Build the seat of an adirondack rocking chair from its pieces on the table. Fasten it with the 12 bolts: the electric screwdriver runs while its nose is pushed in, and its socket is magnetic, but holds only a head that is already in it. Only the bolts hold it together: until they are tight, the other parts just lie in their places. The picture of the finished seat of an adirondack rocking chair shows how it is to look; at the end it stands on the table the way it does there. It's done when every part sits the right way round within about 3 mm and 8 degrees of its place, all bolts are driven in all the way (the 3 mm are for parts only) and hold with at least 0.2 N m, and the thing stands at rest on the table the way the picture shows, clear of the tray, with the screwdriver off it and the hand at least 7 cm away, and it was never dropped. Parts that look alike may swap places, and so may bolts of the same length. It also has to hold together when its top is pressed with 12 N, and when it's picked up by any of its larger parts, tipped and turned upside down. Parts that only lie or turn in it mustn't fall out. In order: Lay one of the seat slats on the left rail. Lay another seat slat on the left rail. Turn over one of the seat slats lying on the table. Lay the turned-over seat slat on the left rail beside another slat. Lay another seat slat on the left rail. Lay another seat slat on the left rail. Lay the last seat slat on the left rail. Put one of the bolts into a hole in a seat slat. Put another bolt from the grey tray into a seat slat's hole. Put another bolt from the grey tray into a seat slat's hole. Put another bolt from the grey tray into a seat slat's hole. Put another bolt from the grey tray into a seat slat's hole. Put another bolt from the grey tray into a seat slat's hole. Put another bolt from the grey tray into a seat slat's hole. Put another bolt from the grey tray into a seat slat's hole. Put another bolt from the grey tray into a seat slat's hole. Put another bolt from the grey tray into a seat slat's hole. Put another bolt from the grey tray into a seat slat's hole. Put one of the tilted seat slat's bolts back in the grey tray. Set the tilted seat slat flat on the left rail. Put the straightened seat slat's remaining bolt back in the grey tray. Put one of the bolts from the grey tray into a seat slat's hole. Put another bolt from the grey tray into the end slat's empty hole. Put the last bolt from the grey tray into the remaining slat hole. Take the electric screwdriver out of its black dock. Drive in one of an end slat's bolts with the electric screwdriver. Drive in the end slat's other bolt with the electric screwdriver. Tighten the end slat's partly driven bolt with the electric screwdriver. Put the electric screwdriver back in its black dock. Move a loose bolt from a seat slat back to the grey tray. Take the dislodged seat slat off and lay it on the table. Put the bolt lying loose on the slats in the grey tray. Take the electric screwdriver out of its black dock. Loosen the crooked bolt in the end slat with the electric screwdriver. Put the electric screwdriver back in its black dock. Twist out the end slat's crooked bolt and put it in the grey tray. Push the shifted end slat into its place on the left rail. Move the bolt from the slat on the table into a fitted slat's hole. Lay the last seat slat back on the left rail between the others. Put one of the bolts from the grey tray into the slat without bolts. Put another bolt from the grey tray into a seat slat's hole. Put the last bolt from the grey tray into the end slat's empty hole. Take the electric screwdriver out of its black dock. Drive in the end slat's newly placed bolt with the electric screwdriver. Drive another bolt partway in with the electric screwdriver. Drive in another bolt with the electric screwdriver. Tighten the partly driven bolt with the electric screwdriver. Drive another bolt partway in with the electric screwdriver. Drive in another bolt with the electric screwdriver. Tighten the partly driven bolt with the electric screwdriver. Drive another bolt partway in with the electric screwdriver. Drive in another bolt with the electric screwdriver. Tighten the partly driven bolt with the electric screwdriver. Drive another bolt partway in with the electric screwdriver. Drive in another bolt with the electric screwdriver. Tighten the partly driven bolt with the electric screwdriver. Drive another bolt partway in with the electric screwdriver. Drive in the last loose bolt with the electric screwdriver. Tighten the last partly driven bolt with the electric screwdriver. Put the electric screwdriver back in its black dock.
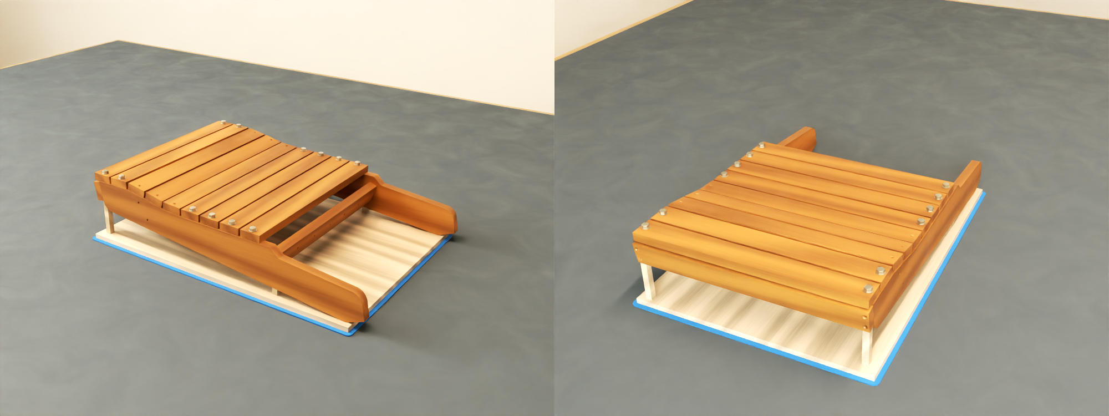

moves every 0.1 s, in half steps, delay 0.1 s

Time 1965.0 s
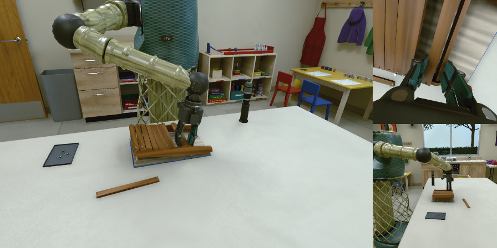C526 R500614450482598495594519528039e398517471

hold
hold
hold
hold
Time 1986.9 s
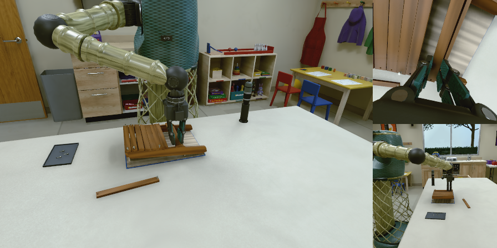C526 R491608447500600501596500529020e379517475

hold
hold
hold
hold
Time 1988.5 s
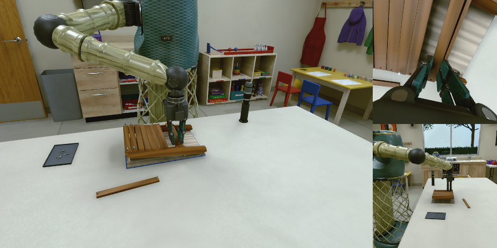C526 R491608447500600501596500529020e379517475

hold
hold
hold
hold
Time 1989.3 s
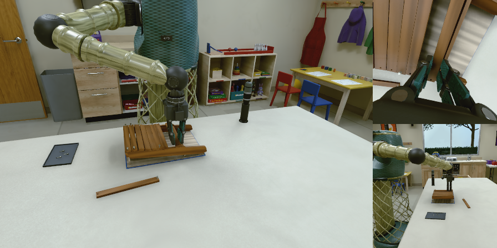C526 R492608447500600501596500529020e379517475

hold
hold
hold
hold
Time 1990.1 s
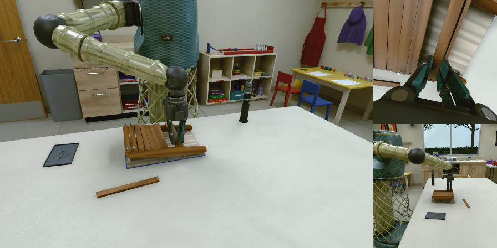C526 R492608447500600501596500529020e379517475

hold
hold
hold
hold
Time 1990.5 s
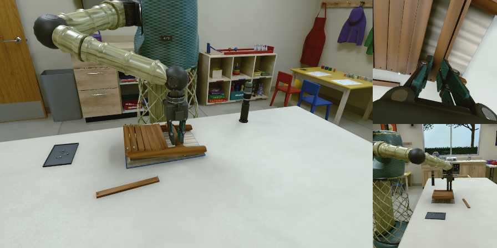C526 R492608447500600501596500529020e379517475

hold
hold
hold
hold
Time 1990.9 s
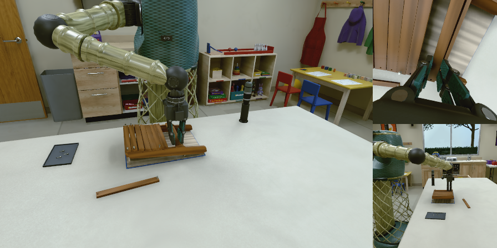C526 R492608447500600501596500529020e379517475

hold
hold
hold
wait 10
R500500502
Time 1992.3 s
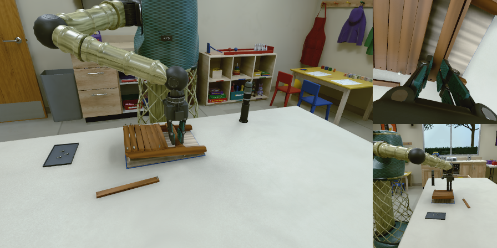C526 R492608447500600501596500529020e379517475

hold
R500502502
hold
R500504502
hold
R500506502
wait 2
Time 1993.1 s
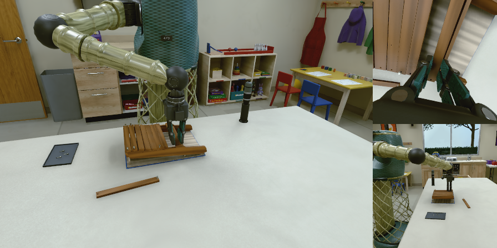C526 R492608447500600500596500529021e379517475

R500506502500500500500
hold
R500506502
hold
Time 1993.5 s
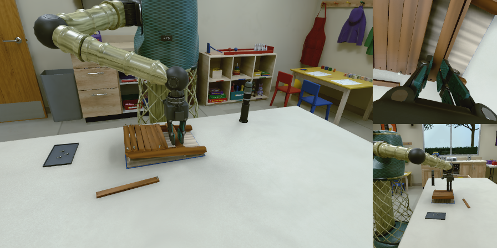C526 R492609447500600500596500529020e380517475

hold
hold
hold
hold
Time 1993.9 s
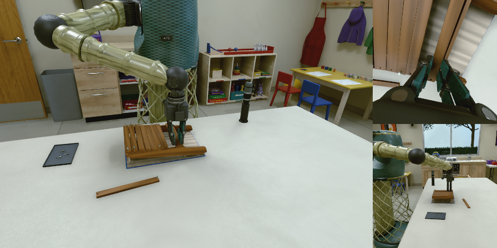C526 R492609447500600500596500529021e379517475

hold
hold
hold
hold
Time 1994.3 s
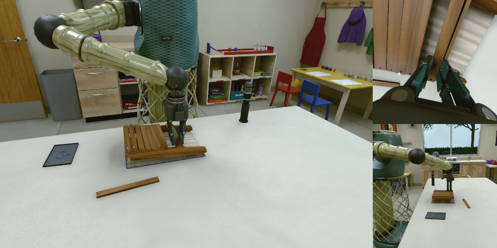C526 R492609447500600500596500529020e379517475

hold
hold
hold
hold
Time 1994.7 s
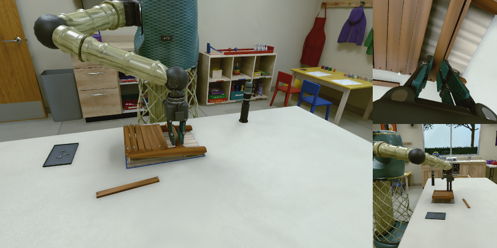C526 R492609447500600500596500529020e379517475

hold
hold
hold
hold
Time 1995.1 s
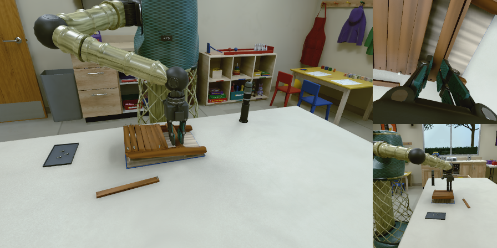C526 R492609447500600500596500529020e379517475

hold
hold
hold
hold
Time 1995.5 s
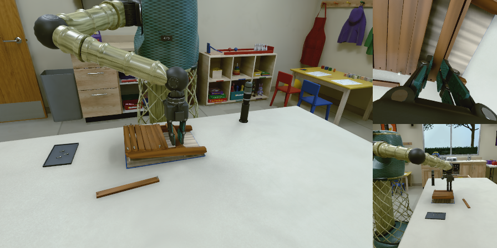C526 R492609447500600500596500529020e379517475

hold
hold
hold
hold
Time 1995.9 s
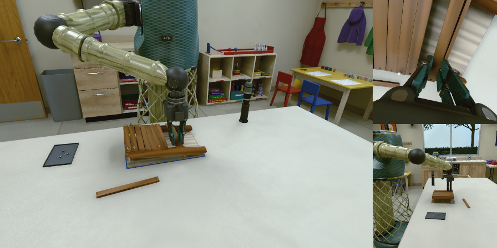C526 R492609447500600500596500529020e379517475

hold
hold
hold
hold
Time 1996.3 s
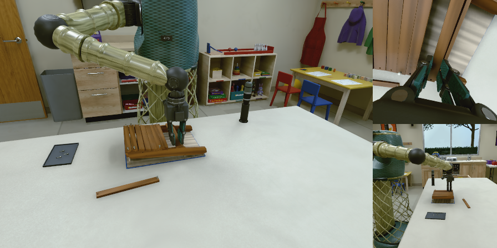C526 R492609447500600500596500529020e379517475

hold
hold
hold
hold
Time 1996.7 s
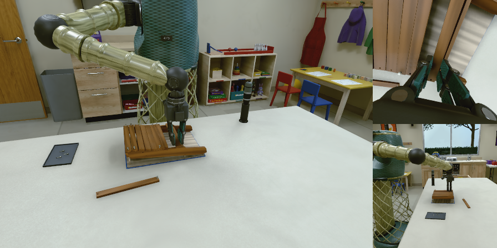C526 R492609447500600500596500529020e379517475

hold
hold
hold
hold
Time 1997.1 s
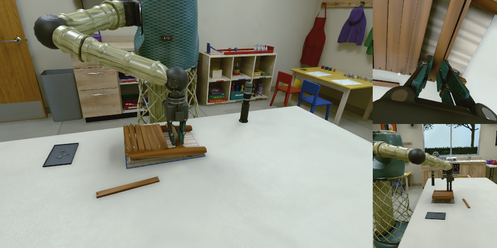C526 R492609447500600500596500529020e379517475

hold
hold
hold
hold
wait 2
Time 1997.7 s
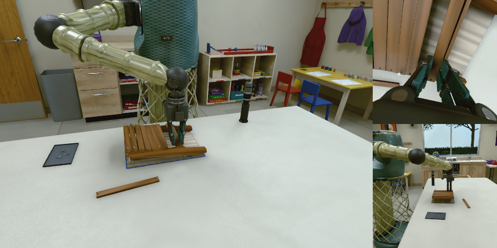C526 R492609447500600500596500529020e379518475

hold
hold
hold
hold
hold
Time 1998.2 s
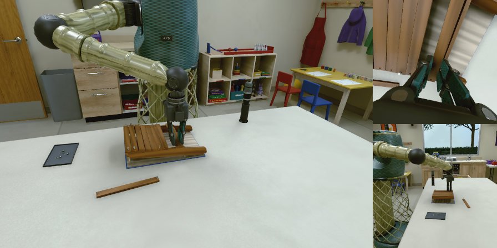C526 R492609447500600500596500529020e379518475

hold
hold
hold
hold
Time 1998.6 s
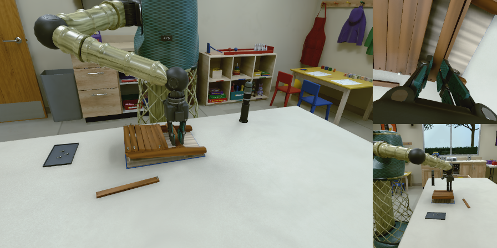C526 R492609447500600500596500529020e379518475

hold
hold
hold
hold
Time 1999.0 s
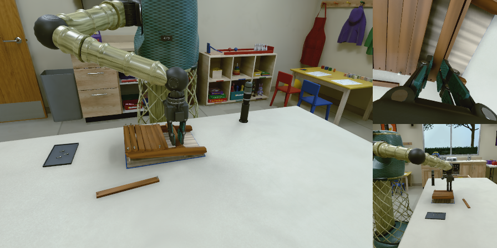C526 R492609447501600500596499529020e379518475

hold
hold
hold
hold
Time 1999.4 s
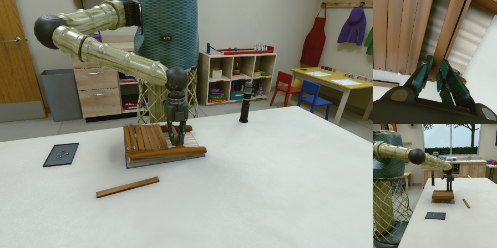C526 R492609447500600500596500529020e379518475

hold
hold
hold
hold
hold
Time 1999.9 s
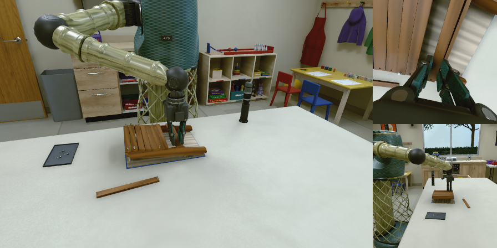C526 R492609447500600500596500529020e379518475

hold
hold
hold
hold
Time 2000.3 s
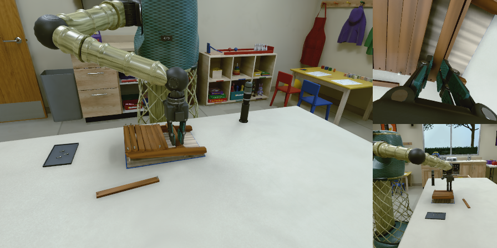C526 R492609447500600500596500529020e379518475

hold
hold
R498502500502500498500
hold
